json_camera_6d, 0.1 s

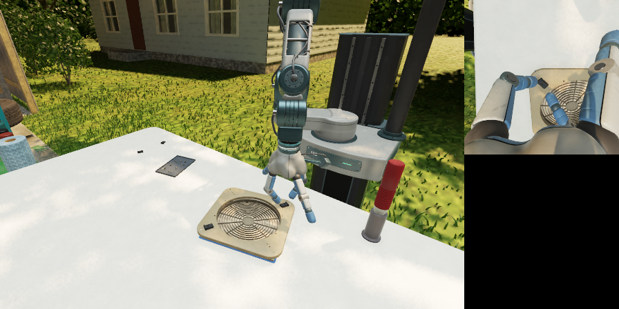R 159 125 746, 4 88 48, -93 21 -31, 30, tips 0 -24 158, 124 0 138, 0 25 158, -124 0 138. Base. Camera 523, 0 -88 -47
{"arm": {"position": [0.159, 0.125, 0.746], "rotation": [0.369, 0.430, -0.824, -0.928, 0.211, -0.306], "gripper": 0.030, "thumb": [0.000, -0.024, 0.158], "index": [0.124, 0.000, 0.138], "middle": [0.000, 0.025, 0.158], "ring": [-0.124, 0.000, 0.138]}, "base": [0.000, 0.000, 0.000]}

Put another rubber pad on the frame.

{"arm": {"position": [0.151, 0.101, 0.748], "rotation": [0.369, 0.430, -0.824, -0.928, 0.211, -0.306], "gripper": 0.030, "thumb": [0.000, -0.025, 0.157], "index": [0.124, 0.000, 0.138], "middle": [0.000, 0.025, 0.157], "ring": [-0.124, 0.000, 0.138]}, "base": [0.000, 0.000, 0.000]}
